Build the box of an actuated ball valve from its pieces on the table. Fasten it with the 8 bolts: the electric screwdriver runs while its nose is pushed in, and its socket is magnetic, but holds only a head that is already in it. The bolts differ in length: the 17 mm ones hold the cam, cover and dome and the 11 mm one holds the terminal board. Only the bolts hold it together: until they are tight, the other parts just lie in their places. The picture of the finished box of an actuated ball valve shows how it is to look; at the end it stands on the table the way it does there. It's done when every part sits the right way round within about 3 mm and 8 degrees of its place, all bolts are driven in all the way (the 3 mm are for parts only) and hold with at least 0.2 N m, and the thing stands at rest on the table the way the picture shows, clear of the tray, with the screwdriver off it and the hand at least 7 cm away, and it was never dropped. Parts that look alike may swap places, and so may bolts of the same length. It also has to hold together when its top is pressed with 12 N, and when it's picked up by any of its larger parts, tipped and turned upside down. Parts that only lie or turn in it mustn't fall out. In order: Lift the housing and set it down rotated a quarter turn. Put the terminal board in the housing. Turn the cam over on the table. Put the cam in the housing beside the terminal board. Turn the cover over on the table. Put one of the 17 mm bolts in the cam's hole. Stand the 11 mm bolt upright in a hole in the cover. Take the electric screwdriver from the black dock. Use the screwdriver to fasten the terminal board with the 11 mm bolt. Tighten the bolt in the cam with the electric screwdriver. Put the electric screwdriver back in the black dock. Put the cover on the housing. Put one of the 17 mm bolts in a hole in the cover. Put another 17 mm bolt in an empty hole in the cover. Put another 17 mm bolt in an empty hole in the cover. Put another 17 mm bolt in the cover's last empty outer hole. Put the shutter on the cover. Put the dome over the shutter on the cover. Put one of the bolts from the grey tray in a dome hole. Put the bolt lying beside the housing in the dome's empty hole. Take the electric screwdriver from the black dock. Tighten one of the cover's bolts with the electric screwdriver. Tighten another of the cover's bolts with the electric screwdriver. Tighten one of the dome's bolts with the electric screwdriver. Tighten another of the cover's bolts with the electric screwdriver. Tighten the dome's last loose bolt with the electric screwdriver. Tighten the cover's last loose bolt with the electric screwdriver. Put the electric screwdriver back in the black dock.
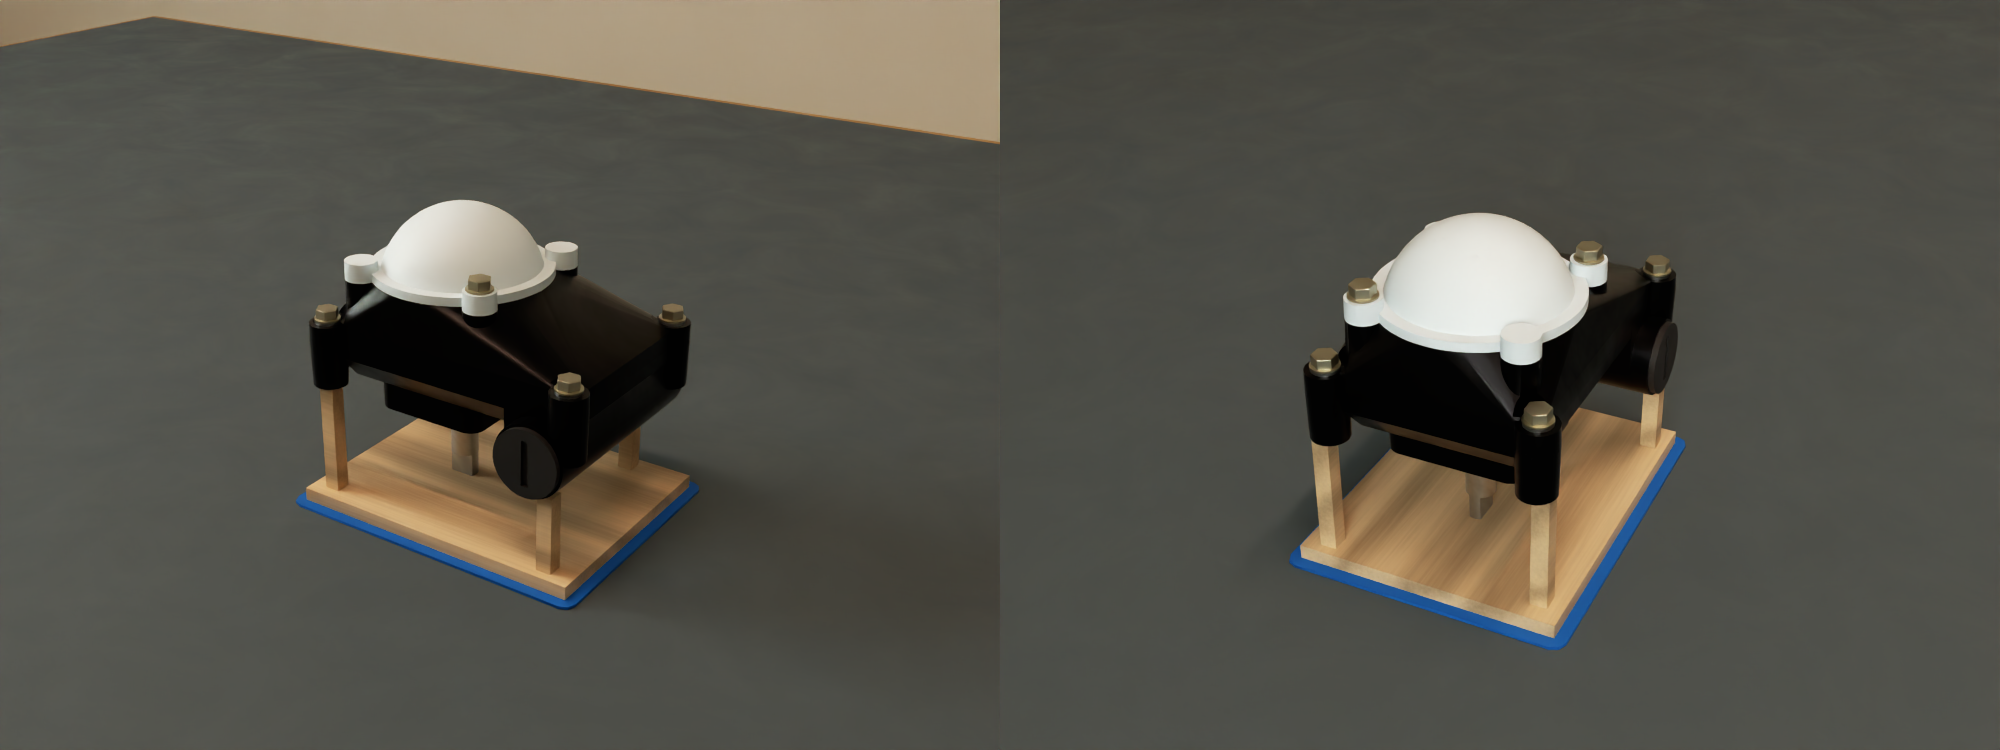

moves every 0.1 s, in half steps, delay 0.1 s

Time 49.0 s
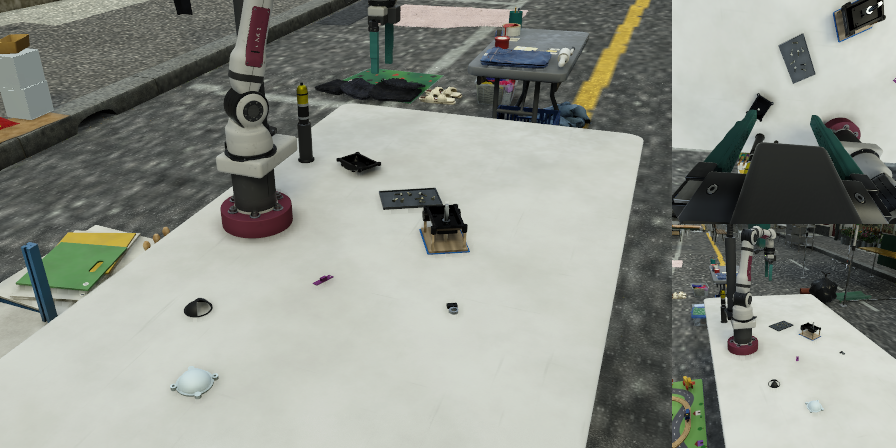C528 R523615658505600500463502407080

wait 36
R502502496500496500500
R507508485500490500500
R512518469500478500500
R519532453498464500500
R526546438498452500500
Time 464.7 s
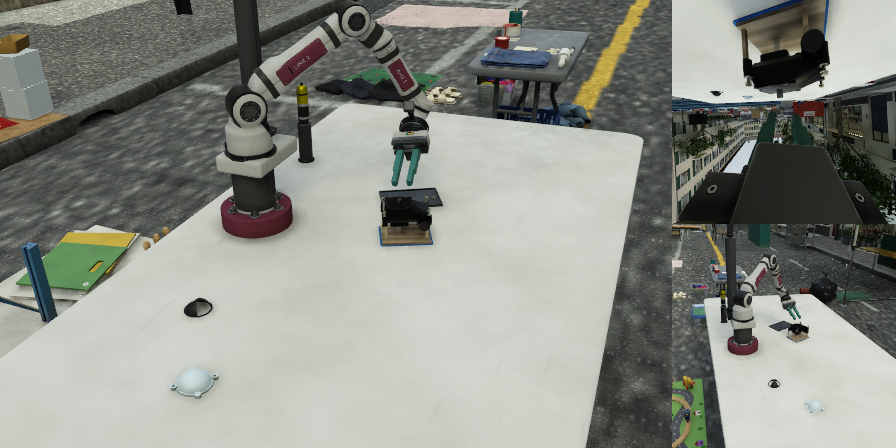C528 R530663595475543413594491468022

R406488444519554479500
R406490446516560477500
R406494448514564475500
R406496450512568473500
R410500452510572473500
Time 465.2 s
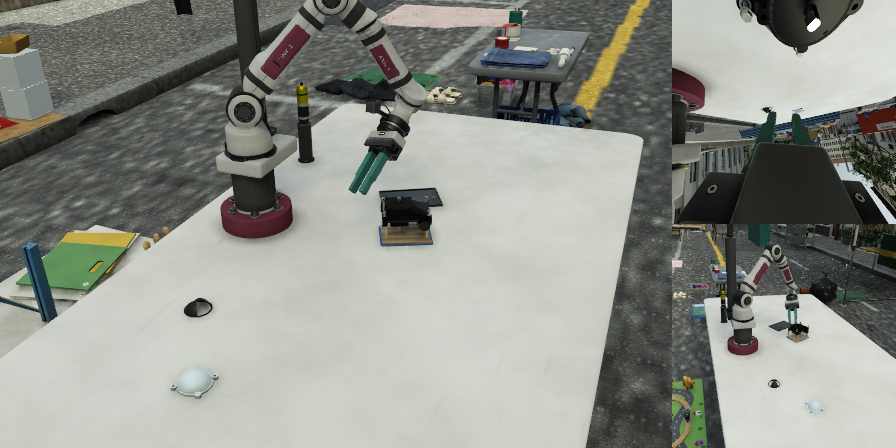C528 R503660579449566445560482422022

R415502454506574474500
R419506456502576474500
R421508453500578472500
R425512453496578472500
R429516457494578474500
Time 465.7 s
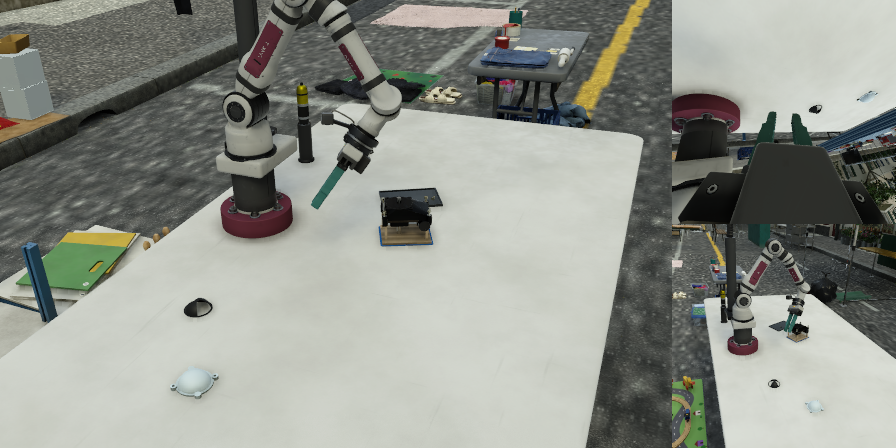C528 R483661568444581483500479402022

R431518459492578476500
R431518459488580479500
R431518455487578481500
R430522449485578481500
R432526445481578481500
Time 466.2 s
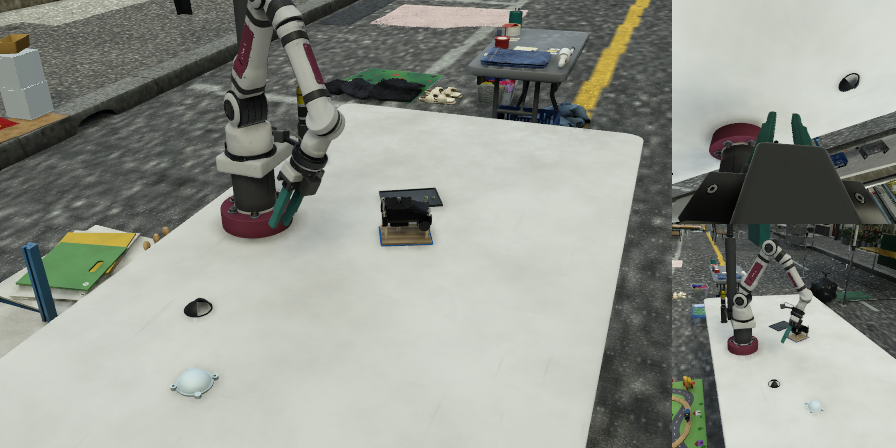C528 R464665557462592512432481430022

R432528441479578483500
R432528439479578485500
R432530439477578488500
R430536439475576488500
R426540439475574490500
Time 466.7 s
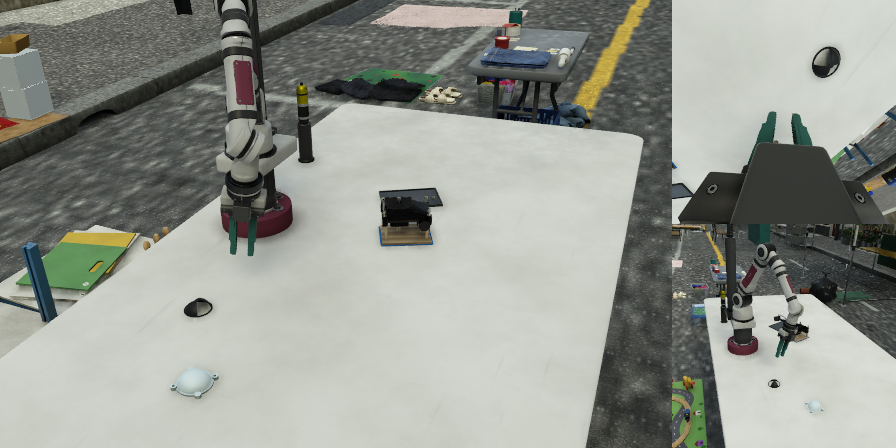C528 R444673541490599512401490502022

R426538441475568492500
R432534447478560496500
R445528458482546497500
R462522471488530499500
R477514482492518501500
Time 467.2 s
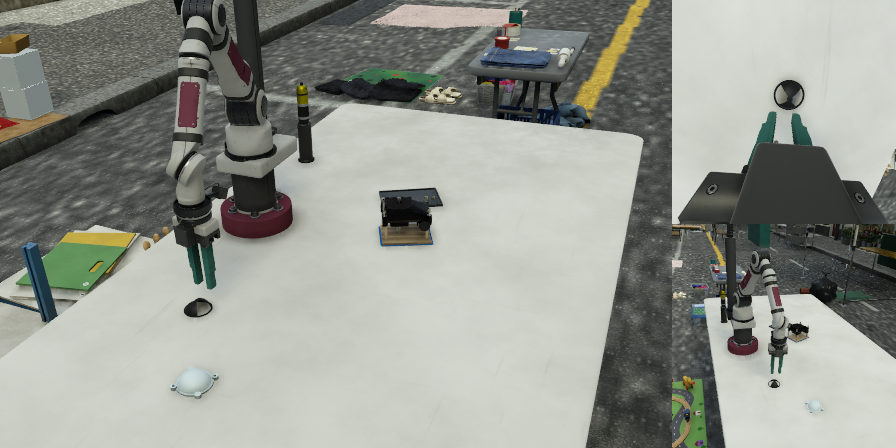C528 R427682529500600498415501553022

hold
R496502498
hold
hold
hold
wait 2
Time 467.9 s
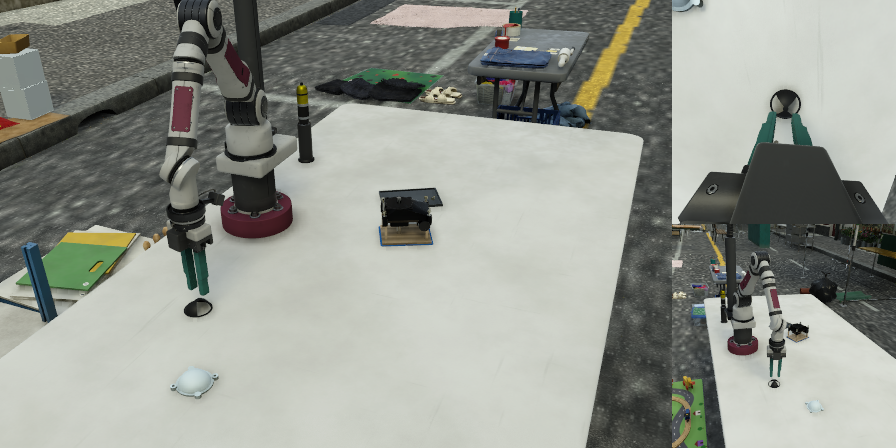C528 R425683527499600495418502557022

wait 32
R498498498500488500500
R496496496500474500500
R494496494498464500500
R494498494498462500500
R496498496500472500500
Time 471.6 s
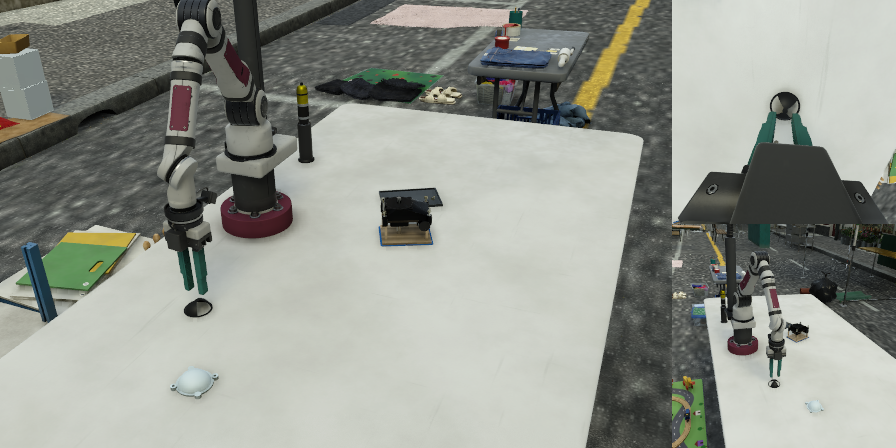C528 R424683526500600494408502540022

hold
R500500500500496500500
hold
hold
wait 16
R500502500500504500500
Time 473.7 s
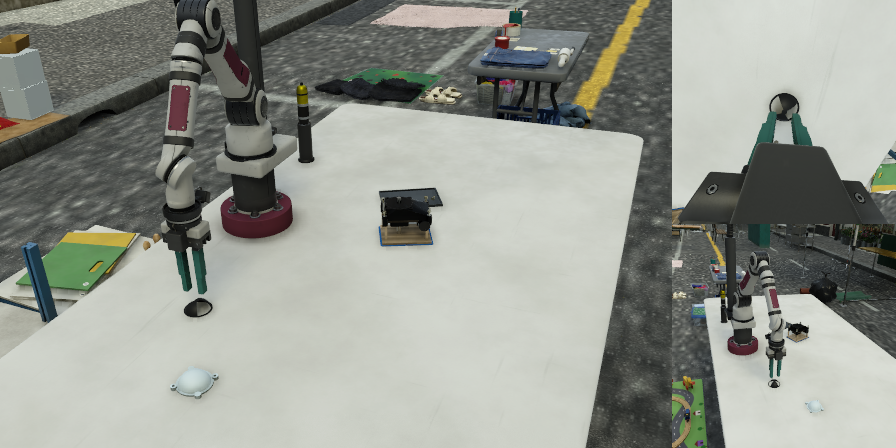C528 R424683526501600495405502531022

R500508500500520500500
R500516500500536500500
R500524502500530500500
R500526502500514500500
R500524500500504500500
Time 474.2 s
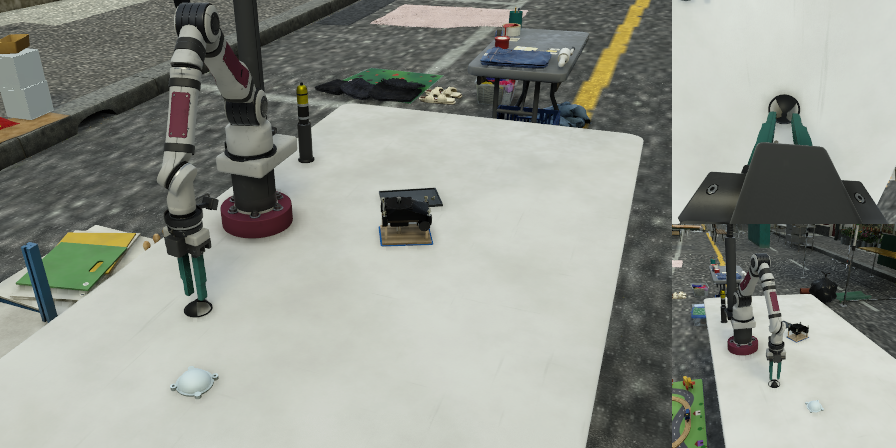C528 R423687526500600495413502549022

R498522500500502500478
hold
R498504500
hold
hold
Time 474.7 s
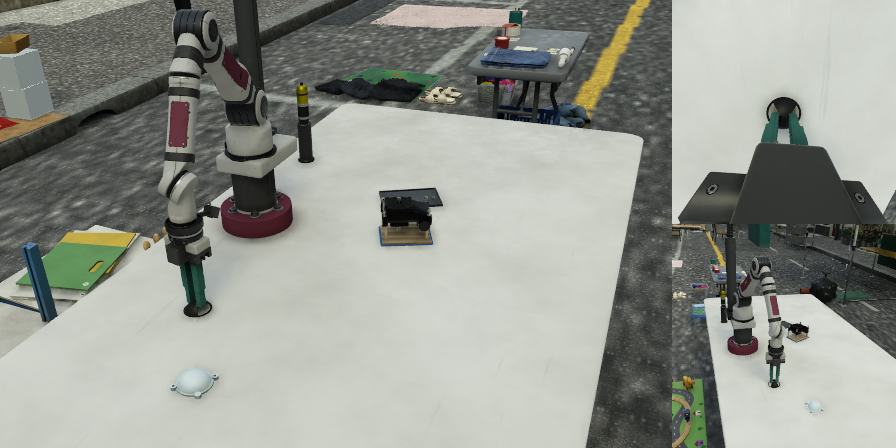C528 R423690526500600495413502550014

hold
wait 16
R500494500
R502488502
R510480505
R523474512
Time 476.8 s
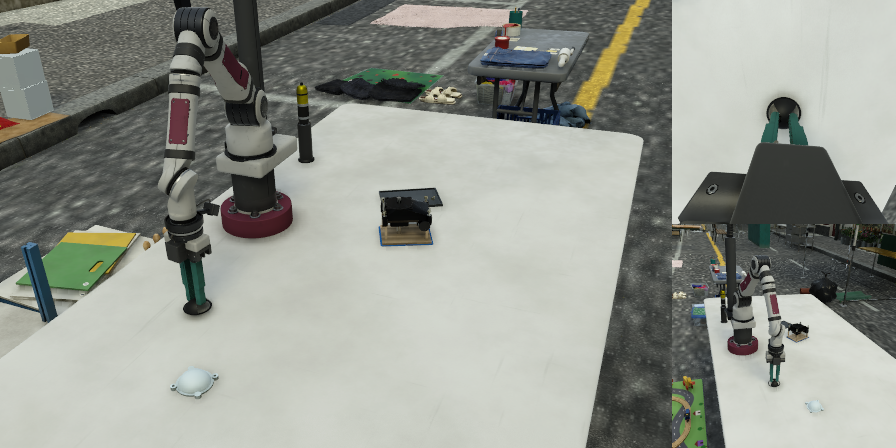C528 R423688526499600495413502550014

R544468527500498500500
R561468540
R578472549502496500500
R588476556504494498500
R595478561502490498500
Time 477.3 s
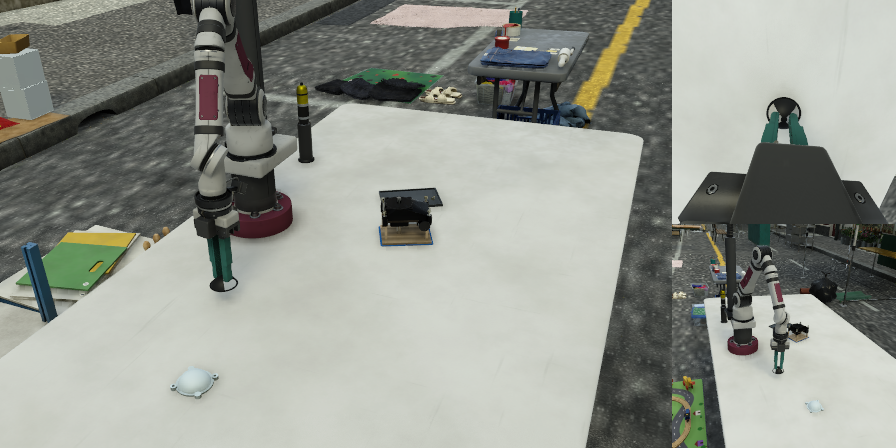C528 R436681534498600494412501548014

R595476561502488498500
R595476563502484496500
R593476564504482496500
R593476562504482496500
R593478562504480498500
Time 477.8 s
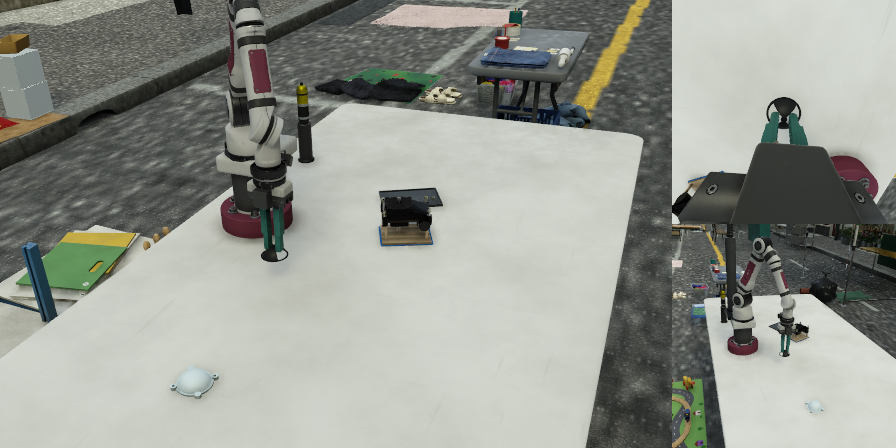C528 R463674551498600494407501536014

R593480564504478498500
R595480565504476496500
R593476566504476496500
R591474564504478496500
R590476560504480496500
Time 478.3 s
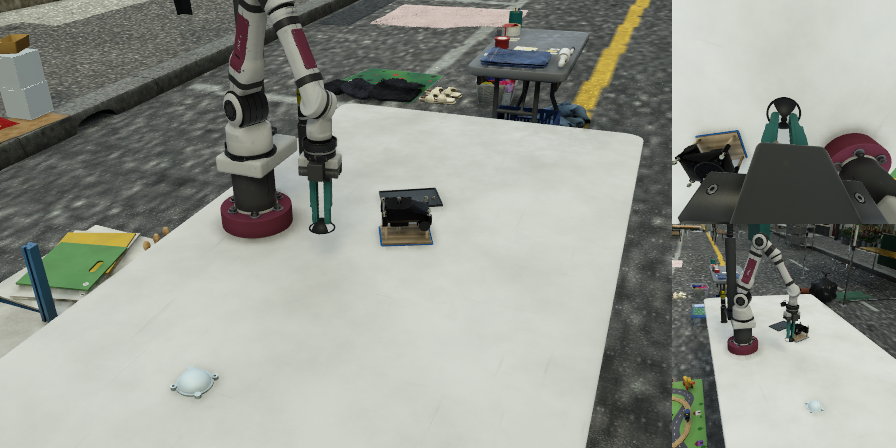C528 R487668567499600494401500516014

R596480557504480498500
R598482557504482498500
R596480559504484498500
R592478560504488496500
R588478560502492496500
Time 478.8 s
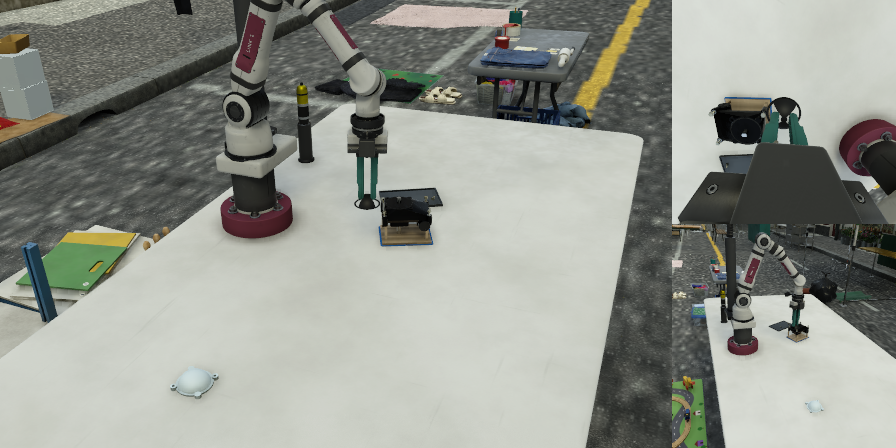C528 R511662582500600495400500500014

R574486551502494498500
R559498540
R538512525504498498500
R519520513502498498500
R506520506
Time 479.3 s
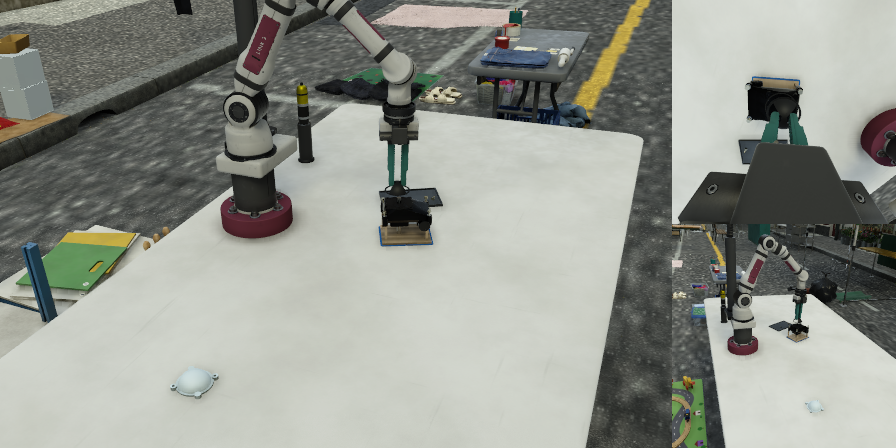C528 R527662592501600496400501497014

R500514504
R500508502
hold
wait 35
R500502500
R500510500
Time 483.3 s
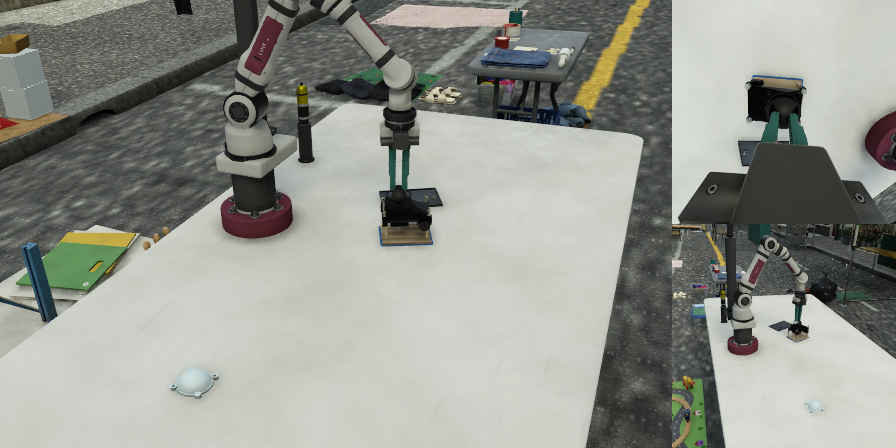C528 R527664592501600496400501496014

R500516500502500502500
R500518500
R500518502
hold
hold
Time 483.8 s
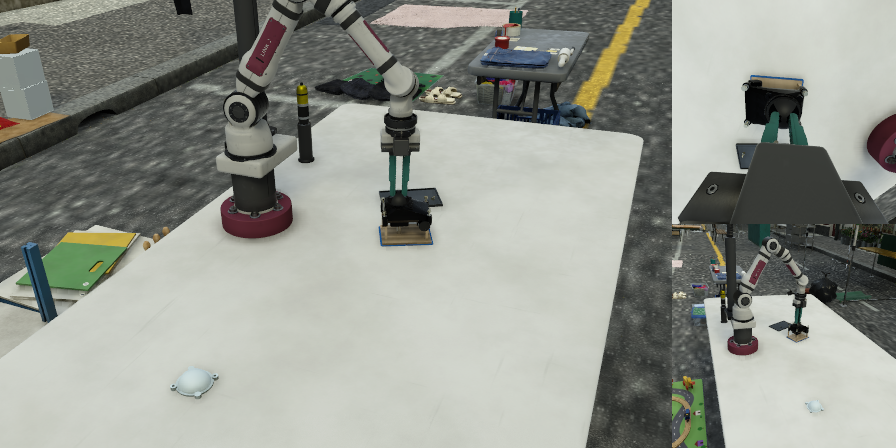C528 R527668593500600497400500496014

hold
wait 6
R500502500
R500504500
R500506500
R500506498
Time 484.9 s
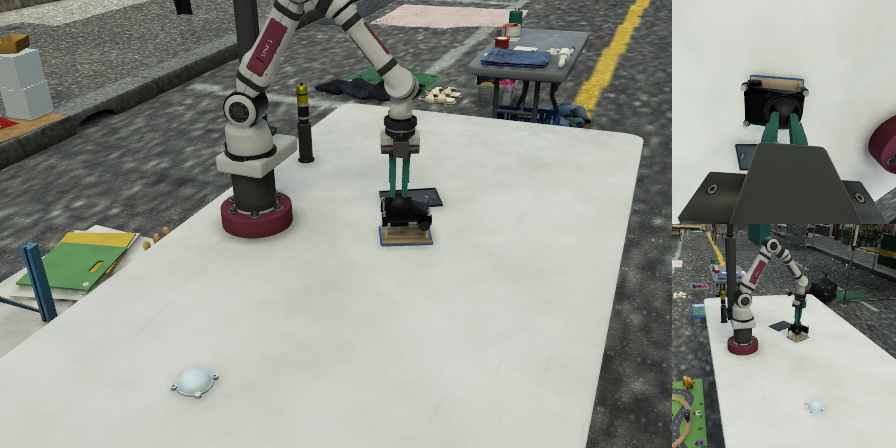C528 R527669593501600497400500496014

R500500500
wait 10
R500502498
R502504498
hold
hold
R502502500
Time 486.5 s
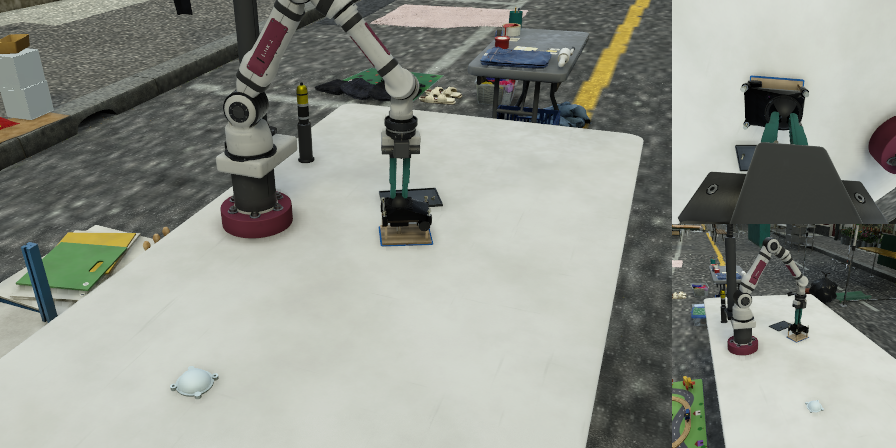C528 R527669592500600496400500496014

hold
R502502500
R502500500
hold
hold
hold
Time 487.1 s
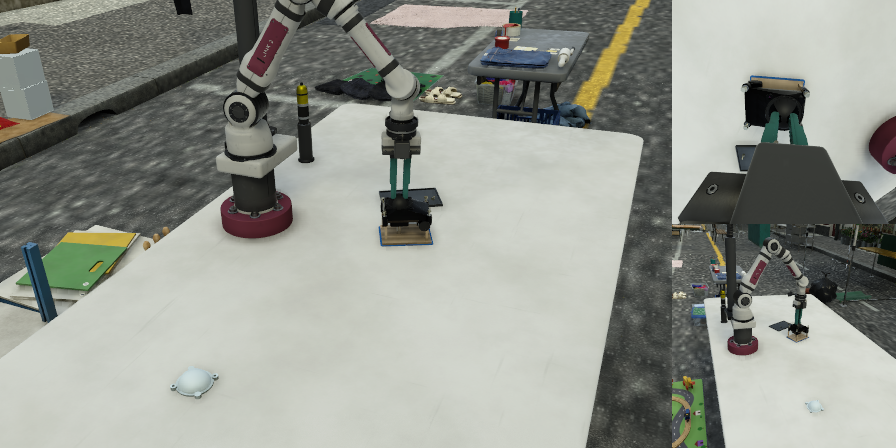C528 R527669592500600497400500496014

hold
hold
hold
hold
hold
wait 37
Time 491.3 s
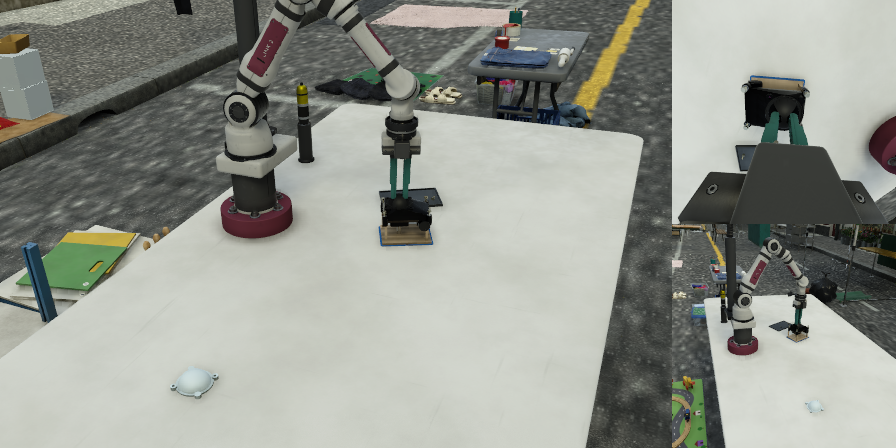C528 R527669592500600497400500496014

hold
hold
hold
hold
hold
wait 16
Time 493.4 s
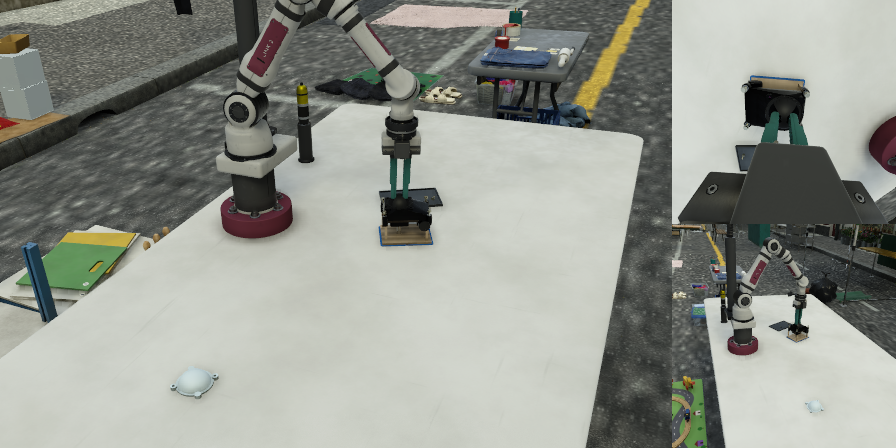C528 R527669592500600497400500496014

hold
hold
hold
hold
hold
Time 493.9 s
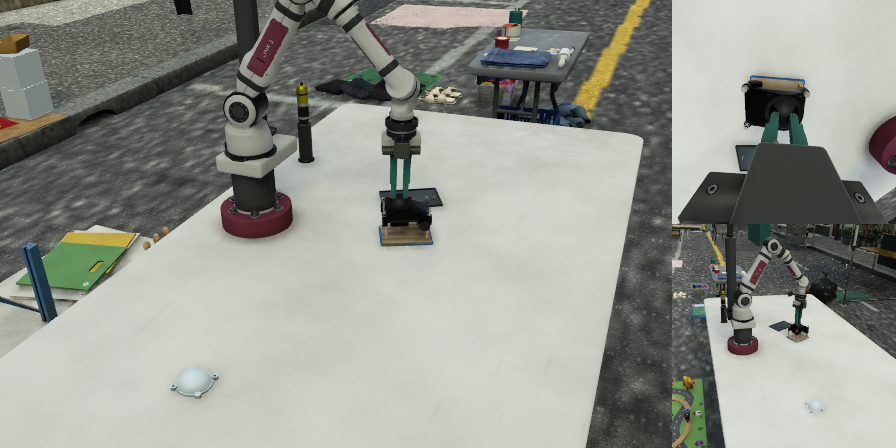C528 R527669592500600497400500496014

hold
hold
hold
hold
hold
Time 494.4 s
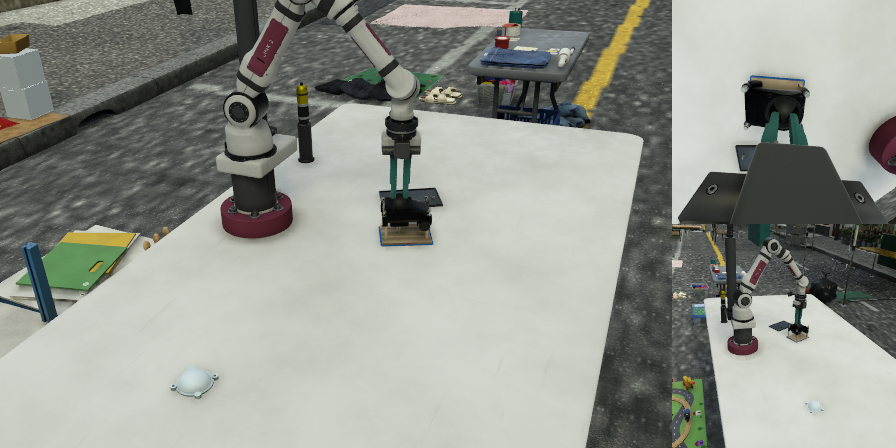C528 R527669592500600497400500496014

hold
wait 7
R502500500500500500514
R502500500500500500507
hold
hold
